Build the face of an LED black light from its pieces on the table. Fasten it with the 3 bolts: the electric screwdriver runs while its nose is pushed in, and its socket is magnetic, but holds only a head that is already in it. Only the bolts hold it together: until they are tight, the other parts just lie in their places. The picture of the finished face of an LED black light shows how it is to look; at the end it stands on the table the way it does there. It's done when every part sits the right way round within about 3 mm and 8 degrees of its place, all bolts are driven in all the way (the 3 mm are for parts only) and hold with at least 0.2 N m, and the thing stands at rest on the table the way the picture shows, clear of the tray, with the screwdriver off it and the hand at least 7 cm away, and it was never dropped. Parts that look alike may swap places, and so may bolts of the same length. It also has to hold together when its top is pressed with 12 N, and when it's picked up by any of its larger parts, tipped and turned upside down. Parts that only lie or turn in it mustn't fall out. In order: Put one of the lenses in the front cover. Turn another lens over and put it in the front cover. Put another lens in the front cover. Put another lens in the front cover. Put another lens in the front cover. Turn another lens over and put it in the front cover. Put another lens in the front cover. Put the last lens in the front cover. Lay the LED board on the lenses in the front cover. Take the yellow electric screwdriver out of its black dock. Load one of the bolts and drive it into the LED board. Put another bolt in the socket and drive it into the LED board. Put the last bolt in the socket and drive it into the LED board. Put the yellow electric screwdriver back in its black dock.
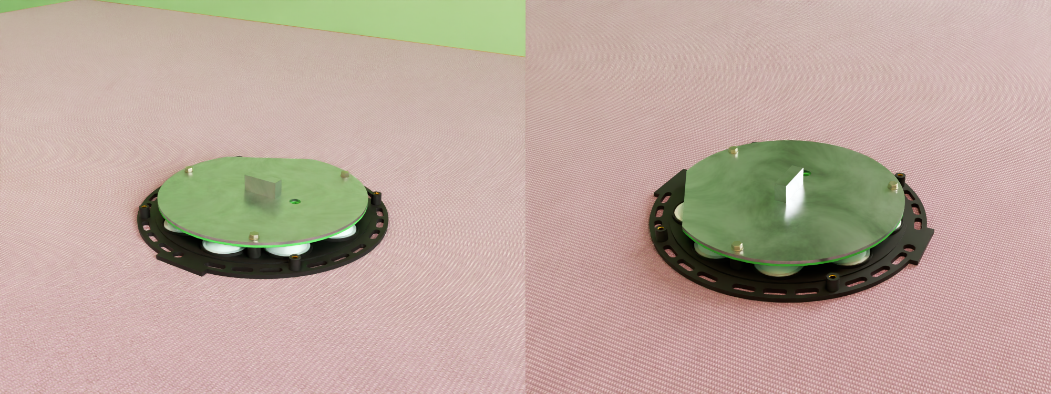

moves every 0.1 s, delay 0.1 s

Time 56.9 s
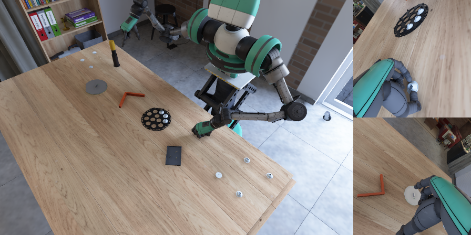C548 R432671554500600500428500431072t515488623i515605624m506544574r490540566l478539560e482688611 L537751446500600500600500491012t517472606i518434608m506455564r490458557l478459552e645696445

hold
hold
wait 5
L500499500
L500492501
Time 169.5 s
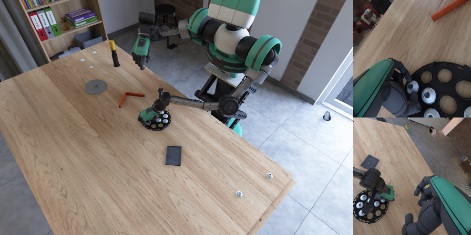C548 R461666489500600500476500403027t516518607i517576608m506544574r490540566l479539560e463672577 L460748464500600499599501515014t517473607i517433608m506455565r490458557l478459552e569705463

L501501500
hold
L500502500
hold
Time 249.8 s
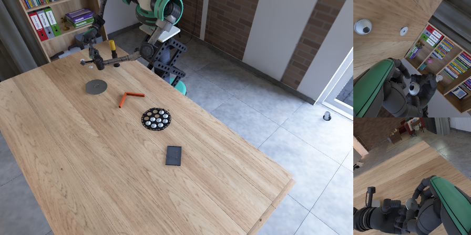C548 R342716616528550418404508472014t517527606i517567608m506545564r490542557l478541552e357670744 L342715617472444578542420457025t516481607i516426608m506457574r490460566l479461559e447707591

Lt500492498i501507498
Lt500501501i500499501m500500499r500500499l500500499
Lm500500503r500500502l500500502
Ll500500502
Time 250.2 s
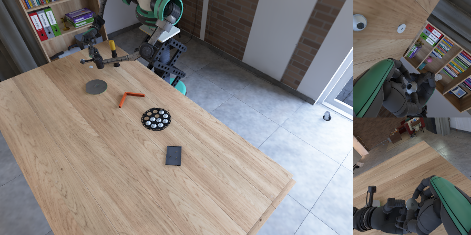C548 R342716616528550418404508472014t516527607i517567608m506545564r490542557l478541552e356670744 L341714618472444578542420457018t516477606i517430607m506457572r490460564l479461557e448707590

Lt500502500l500500502
hold
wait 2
Rt501504499
hold
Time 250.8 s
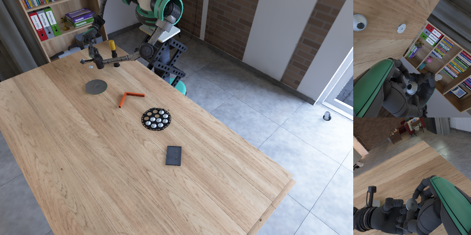C548 R342716616528550418404508472014t516527607i517566608m506545564r490542557l478541552e356670744 L341714618472444578542420457023t517480606i517427608m506457575r490460566l479461560e448707590

hold
hold
Rt500504498
hold
hold
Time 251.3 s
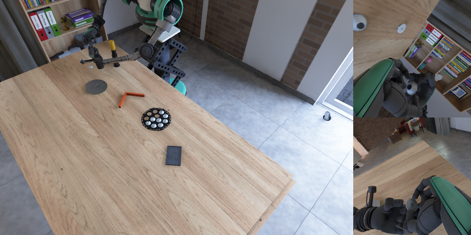C548 R342716616528550418404508472014t516527607i518566608m506545564r490542557l478541552e356670744 L341714618472444578542420457023t517480606i517427608m506457575r490460566l479461560e448707590

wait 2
Lt500499500i500501500
Lt500497499i500503499m500500498r500499499l500500499
Lt500496499i500504499m500500497r500500497l500500497
Lt500496499i500504499m500500497l501500497
Lt500497500i500503499m500500497r500500497
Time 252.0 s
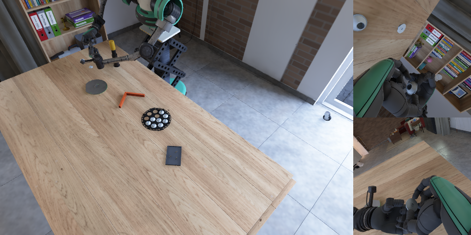C548 R342716616528550418404508472014t516527607i518566608m506545564r490542557l478541552e356670744 L341714618472444578542420457018t517477606i517430607m506456572r490460564l478461558e448707590

Lt500497500m500500497r500500497l501499498
Li500501500m500500497l500500498
Lt500498500i500502500m500500497r500500497l500500498
Li500503500m500500497l500500498
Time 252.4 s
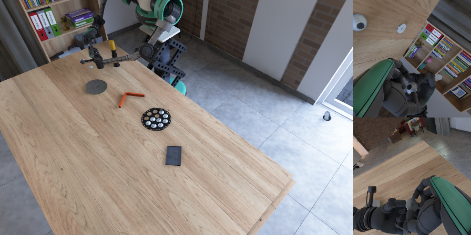C548 R342716616528550418404508472014t516527607i518566608m506545564r490542557l478541552e356670744 L341714618472444578542420457014t517474606i517432606m506456569r490460561l479460555e448707590

Lt501497500m500500497r500499498l500499498
Rt501504498 Li500503500m500499498
Lt501496499m500499498r500499499l500499499
Li500503500r500499499
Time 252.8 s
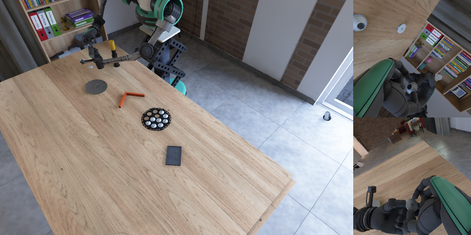C548 R342716616528550418404508472014t516527607i517566608m506545564r490542557l478541552e356670745 L341714618472444578542420457012t517473606i518435607m506456566r490459559l479459553e448707590

L500499501
Lr500499499
hold
hold
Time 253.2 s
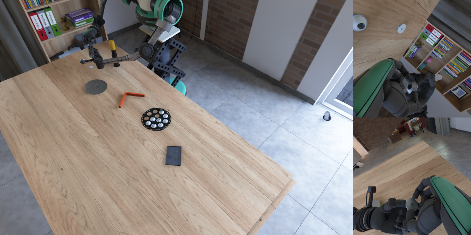C548 R342716617528550418404508472014t517527606i517567608m506545564r490542557l478541552e356670745 L341714618472444578542420457012t517472606i517435607m506455564r490458558l478459553e448707590

Lt500497499m500500501
Lr500500501
Ll500500501
Lm500500501
Li500502499m500501502r500500501
Lt499498499l501501501
Lr500500501
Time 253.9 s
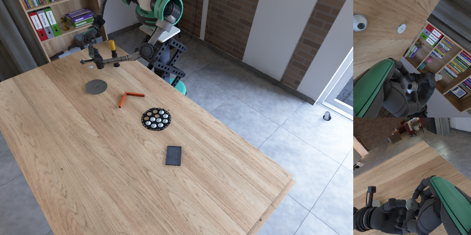C548 R342716617528550418404508472014t517527606i517567608m506545564r490542557l478541552e356670745 L341714618472444578542420457012t517472607i518435607m506456567r490458559l478459553e448707590

Lm500500501r500500501
hold
Lt500497499
Lm500500499
Lr500500499
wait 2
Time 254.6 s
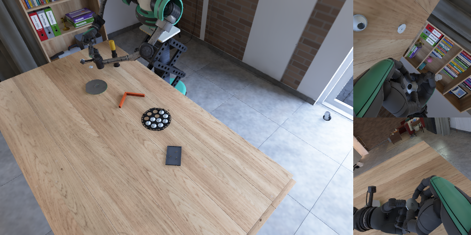C548 R342716617528550418404508472014t516527606i517567608m506545564r490542557l478541552e356670745 L341714618472444578542420457012t517472607i518435607m506456567r490458559l479460554e448707590

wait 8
Rt500503499i500496498
Rt500501500i500498500
Rt500499500i500501500
hold
Rt500497500i500503500 Li501503500
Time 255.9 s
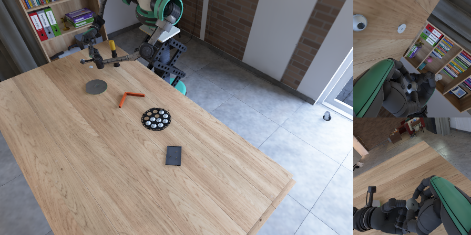C548 R342716616528550418404508472015t516526606i517567608m506545564r490542557l478541552e356670745 L341714618473444578542420457011t517472607i518435607m506456567r490458559l479460554e448707590

Rt500497500i500503500
Rt499495500i499505500m500500501r500500501l500500501 Li500502500
Rt500496500m500499505r500498503 Lm500500501r500500501
Rm500500506r500497504l501497503 Lm500500502r500500502l500500501
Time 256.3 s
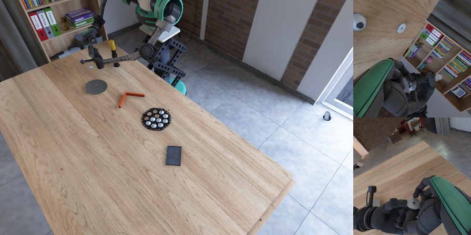C548 R342716616528550418404508472021t516522606i517571608m506545565r490542558l478541553e356670744 L341714618473444578542420457009t517471606i518436607m506456567r490458559l479460554e448707590

Ri500501500m500500506r500497504l501498504 Lt501501500i500498500m500500507r500503504l501502503
Rm500500505r500499503l500499502 L501500499r500503504
Rr500500502l500500502 L500500500t500502501m500500505r500502503l500501503
Rr500500502l500500502 Lr500500502
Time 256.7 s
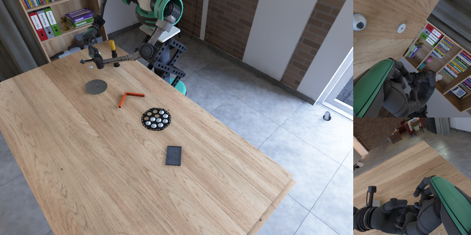C548 R342716616528550418404508472024t516520606i517573608m506544572r490539562l478539556e356670744 L341714618473444578542420457009t518470606i518436607m506457572r490461563l479462557e448707590

Rm500500501r500500502
Rl501500502 Lr500499501l500500501
Rr500501501 Lr500499501l500499501
Rr500501501
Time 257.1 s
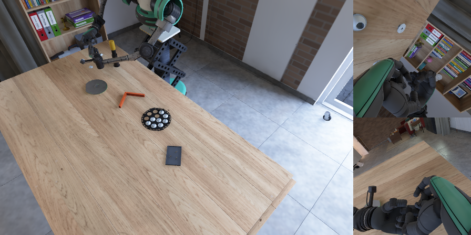C548 R342716616528550418404508472024t516520606i517573608m506544574r490539565l478539558e356670744 L341714618473444578542420457011t517471607i518435607m506457574r490461565l479462558e447707590

Rr500501501l500500501
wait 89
R500499501t500498500i500502500 L501500499
R498496506 L502503495
R496493511 L503506490t500501500i500499501
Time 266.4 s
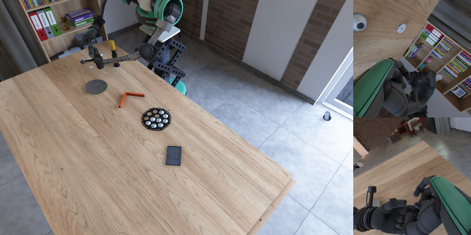C548 R342716617528550418404508472025t516519606i517574608m506544574r490540566l479539560e356670745 L341714618473444578542420457011t517471607i518435607m506457574r490460566l479461559e448707590

R495495510504501501500 L505506485500499499500
R494498505508501502500 L507505482501499498500t500503500i499497500
R493501501512502503500 L511503475502498496500t500504500i499496500
R493504499515502504500 L514500467502497493500t500502500i500498500
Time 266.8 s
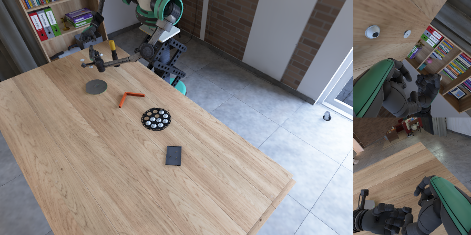C548 R339715620525559423404508475026t516518606i517575608m506544574r490540566l479539560e356664746 L345717609469444577540419457015t517474607i517432608m506457574r490460566l479461559e450707587

R494505498517502504500 L517499462503496492500t499505500i499495500
R493506497518503504500 L519499459503495492500t500502500i500498500
R493507496519503504500 L520499458503495492500t499506500i499494500
R493507496519503504500 L519499458503496492500
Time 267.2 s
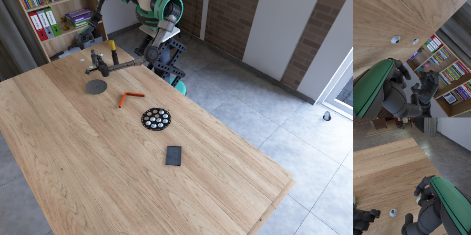C548 R336718620519576438402508480026t516518606i517575608m506544574r490540566l479539560e354670741 L351717594458445572533417456020t517478607i517429608m506457574r490460566l479461559e457708582

R493507496519503505500 L518499458503496491500
R493507495518503505500 L517499459504495491500e516493482
R492507495518503504500 L516499464503495492500
R492508496519503504500 L514499470502496493500
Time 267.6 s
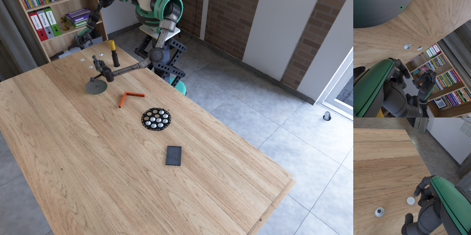C548 R332721619511591460401506486026t516518606i517575608m506544574r490540566l479539560e351681729 L359717576446448566525415454026t516481607i516425608m506457574r490460566l479461559e465706575

R488513495519502505500 L510499478502498495500
R483518493518503505500 L506499486501499497500
R478524493517503504500 L503499494501499499500
R476527493515502504500e498506468
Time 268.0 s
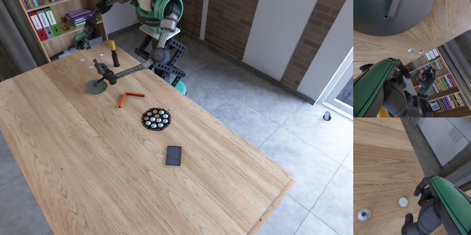C548 R326728617504599486400503491026t516518606i517575608m506544574r490540566l479539560e349687714 L363717568440450563521414453026t516481607i516425608m506457574r490460566l479461559e468704571

R481528495510502503500 L500500500
R488525498505501502500
R495521500
R498516500500500501500
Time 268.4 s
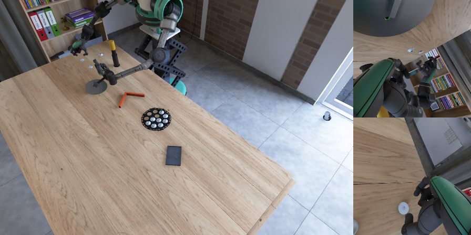C548 R319740616501600500400501493026t516518606i517575608m506544574r490540566l479539560e349690704 L363717567440450563521415452026t516481607i516425608m506457574r490460566l479461559e468704571

R499509500
hold
R501500500
hold
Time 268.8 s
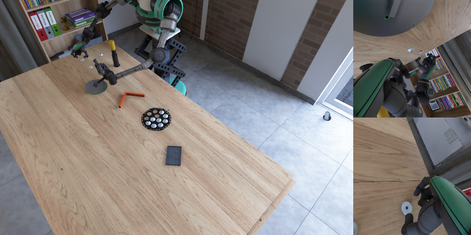C548 R318743616500600500400500493026t516518606i517575608m506544574r490540566l479539560e350692703 L363717567440450563521415452026t516481607i516425608m506457574r490460566l479461559e468704571

hold
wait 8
R500501501
R501505501
R501509500
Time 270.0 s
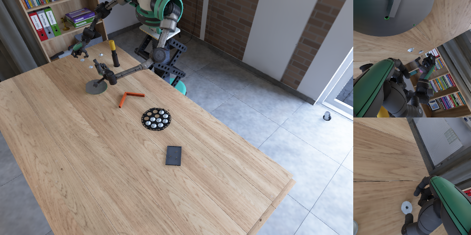C548 R319744616500600500400500493026t516518606i517575608m506544574r490540566l479539560e350692704 L363717568440450563521415452026t516481607i516425608m506457574r490460566l479461559e468704571

R501509500
R501508500
R501507500
R501506500
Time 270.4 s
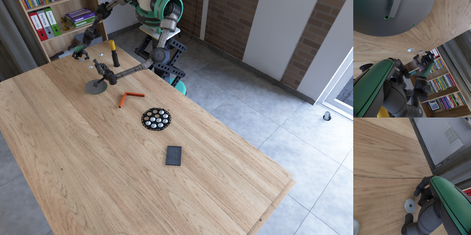C548 R319748616500600500400500493026t516518606i517575608m506544574r490540566l479539560e351693704 L363717568440450563521415452026t516481607i516425608m506457574r490460566l479461559e468704571

R501503500
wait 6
Rt500502500i500498500
Rt500501500
Rt500504500i500496499m500500498r500500498l500500498
Rt500504499i500496498m500500497r500500497
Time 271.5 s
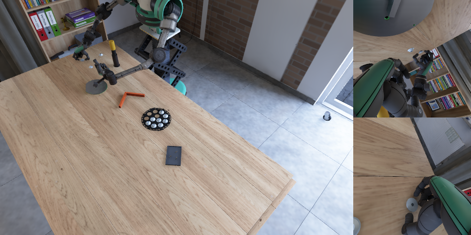C548 R319749616500600500400500493024t516519606i517573608m506544574r490540566l479539560e351694703 L363717568440450563521415452026t516481607i516425608m506457574r490460566l479461559e468704571

Ri500497499m500500497r500500497l501500497
Rt500503500i500498500m500500497r500500497l501501497
Rm500500497r500500497
Rt500502500i500498500m500500497r500500497l500500498
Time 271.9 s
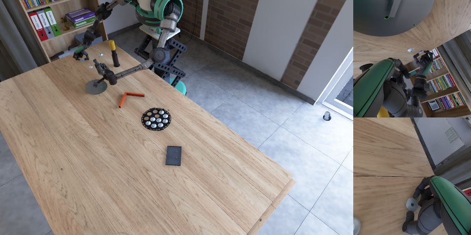C548 R319749616500600500400500493019t516524606i517570607m506544570r490540562l479539556e351694703 L363717568440450563521415452026t516481607i516425608m506457574r490460566l479461559e468704571

Rt501502500i500498500m500500497r500501497l500500498
Rt501502500i500497500m500500497
Rt501503500l500501498
Rt500503499i500497499m500500498r500501499
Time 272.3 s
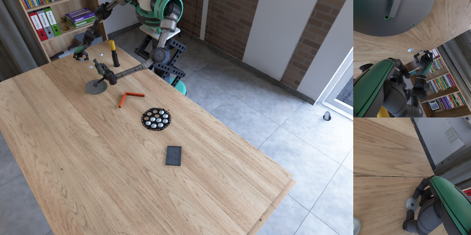C548 R319749616500600500400500493015t517526606i517567607m506544566r490541559l479540554e351694703 L363717568440450563521415452026t516481607i516425608m506457574r490460566l479461559e468704571

Rl500501499
Rt500503499i500496499r499501499
hold
hold
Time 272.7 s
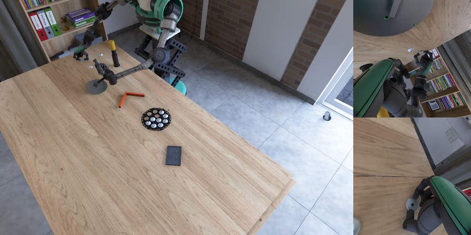C548 R319749616500600500400500493014t517527606i517567607m506544565r490542558l479541552e351694703 L363717568440450563521415452026t516481607i516425608m506457574r490460566l479461559e468704571

Ri501496499
hold
hold
hold
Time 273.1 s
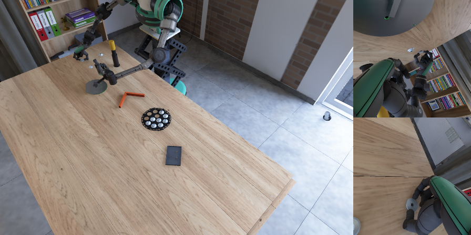C548 R319749616500600500400500493014t517527606i518567607m506544565r490542558l478541552e351694703 L363717568440450563521415452026t516481607i516425608m506457574r490460566l479461559e468704571

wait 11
Rt501504499
hold
hold
hold
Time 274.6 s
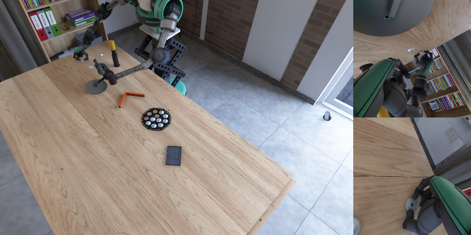C548 R319749616500600500400500493014t517527606i518567608m506544565r490542558l478541552e351694704 L363717568440450563521415452026t516481607i516425608m506457574r490460566l479461559e468704571

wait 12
R500497500 L497500502499500500500
R500491500 L493501506499499501500
R500482499e495493499 L488502511498498502500
R502474498 L482504515498498502500
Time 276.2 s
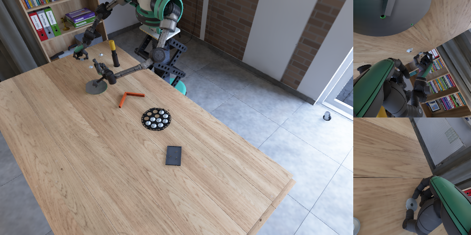C548 R319745616500600500400500493014t518527607i518567608m506544565r490542558l478541552e350692704 L360717570440450563523414454026t516481607i516425608m506457574r490460566l479461559e467705572

R504473495497499499500 L480504516498498502500
R507478491493496496500 L480503516498498502500
R509484488490493494500 L484503513498498501500
R510488487487492494500 L489502509498499501500
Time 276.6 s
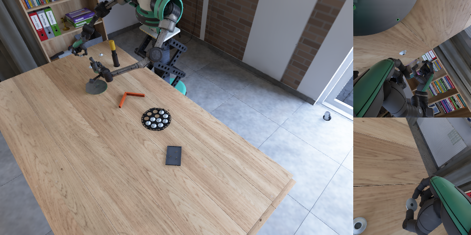C548 R322736612505599491401504487014t518527607i518567608m506544565r490542558l478541552e349690705 L351719576440450563527414457026t516481607i516425608m506457574r490460566l479461559e462706575

R511489485485492493500 L494501505
R513489483485492493500 L498501502
R514489482486492493500
R515489481486492493500e501499507
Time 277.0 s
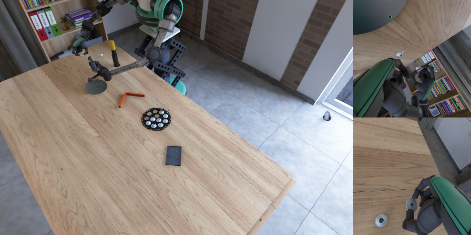C548 R328731604517594472404510474014t518527607i518567608m506544565r490542558l478541552e350690710 L350719578440450563528413458026t516481607i516425608m506457574r490460566l479461559e460705576

R515487480485492493500
R515487480485492493500
R514490481485491493500
R512492483485491493500
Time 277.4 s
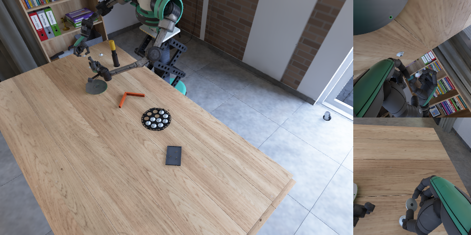C548 R335725595532584455409513459014t518527607i518567608m506544565r490542558l478541552e350691712 L350719578440451563528413458026t516481607i516425608m506457574r490460566l479461559e460705576

R512493486485492493500
R511492486485492493500
R511492485485492493500
R512491483485492493500
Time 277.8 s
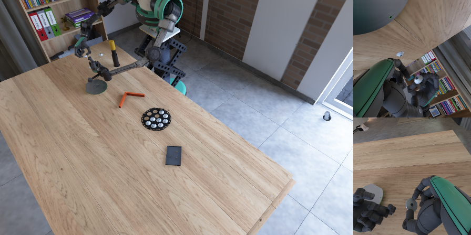C548 R340722589545571445416512447014t518527607i518567608m506544565r490542558l478541552e352692713 L350719578440451563527413458026t516481607i516425608m506457574r490460566l479461559e460705576

R512492483486492493500
R510493486488493494500
R507495490491495496500
R505496493493497497500
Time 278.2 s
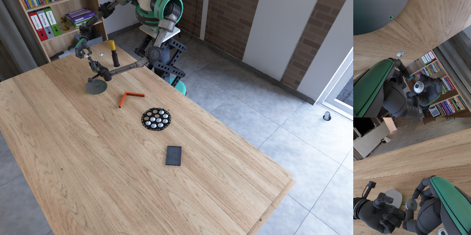C548 R346718581558553438424508436014t518527607i518567608m506544565r490542558l478541552e353695710 L350719578440451563527413458026t516481607i516425608m506457574r490460566l479461559e460705576

R504497496
hold
hold
R500500500
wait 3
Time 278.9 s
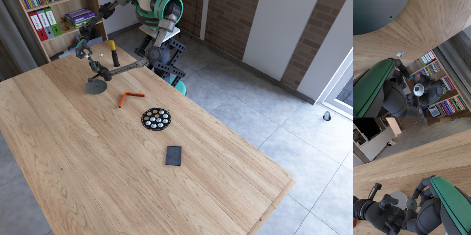C548 R347717580559551437425508435014t518527607i518567608m506544565r490542558l478541552e353696710 L350719578440451563528413458026t516481607i516425608m506457574r490460566l479461559e460705576

hold
Ri500496498
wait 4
Rt500504499
hold
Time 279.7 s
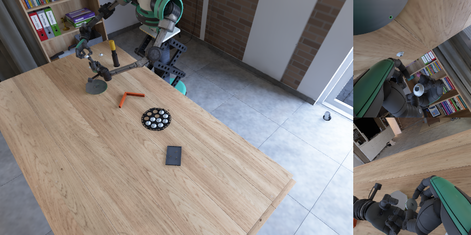C548 R347717580559551437425508435014t518526607i517567607m506544565r490542558l478541552e353696710 L350719578440451563528413458026t516481607i516425608m506457574r490460566l479461559e460705576

hold
hold
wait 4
Rt499504498
hold
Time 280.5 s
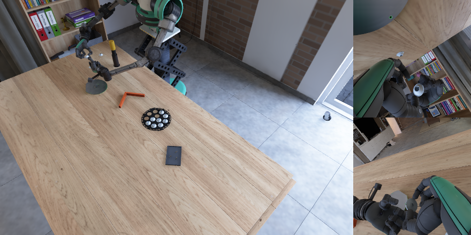C548 R347717580559551437425508435014t518526607i517566607m506544565r490542558l478541552e353696710 L350719578440451563528413458026t516481607i516425608m506457574r490460566l479461559e460705576

L499499501
L496496505501501502500
L492493509501503504500t500499500i500501500
L492493509501503503500
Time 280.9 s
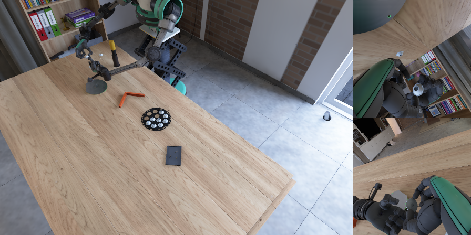C548 R347717580559551437425508435014t517526607i517567607m506544565r490542558l478541552e353696710 L349718579442449563529414457026t516481607i516425608m506457574r490460566l479461559e458705577

L493493507501502502500
L495495505t500497499i500503499m500500499r500500499
L496496504t500495499i501505498m500500497r500500497l500500497
Lt500494499i501506498
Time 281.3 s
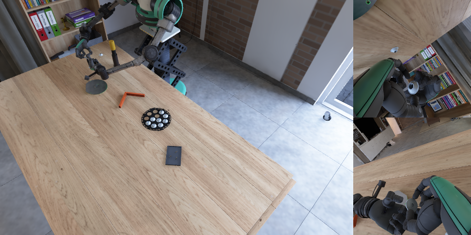C548 R347717580559551437425508435014t517526607i517567607m506544565r490542558l478541552e353696710 L346716582445447564530416455023t516479606i516427607m506457574r490460565l479461559e455704578

Lt500501500i500499500m500500501r500500501l500500501
Lt500503501l500500502
hold
Li500498501l500500501
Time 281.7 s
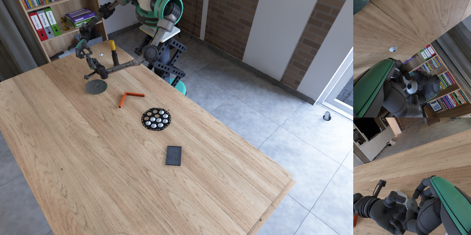C548 R347717580559551437425508435014t517526607i517567607m506544565r490542558l478541552e353696710 L345716582445447564530416456020t516478606i517428607m506457573r490460565l479461559e455704578

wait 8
L500499501
Rt501504498
Ri501497499
hold
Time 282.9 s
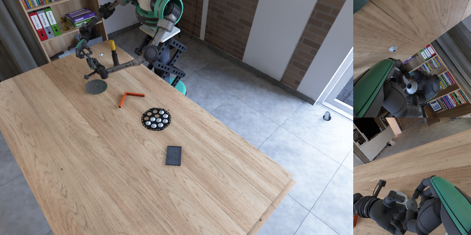C548 R347717580559551437425508435014t517526607i517567607m506544565r490542558l478541552e353696710 L345715582445447564530416456023t516479607i517426608m506457574r490460566l479461560e455704578

hold
Ri500496499 Lt500497499i500503499m500500499l500500499
Rt500503499 Lt500496499i500504499m500500497r500500497l500500497
Ll501500497
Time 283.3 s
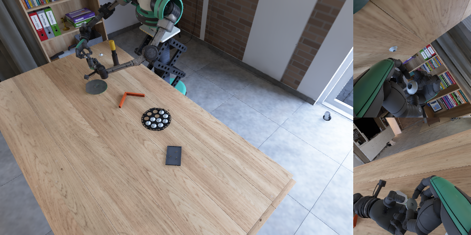C548 R347717580559551437425508435014t518527606i518567608m506544565r490542558l478541552e353696710 L345716582445447564530416456022t516479606i517427608m506457574r490460566l479461559e455704578

Lt500497499i500503499m500500497r500500497
Lt500497500m500500497r500500497l501499498
Lt501498500i500502500m500500497l500500498
Lt501498500i500502500m500500497r500500497l500500498
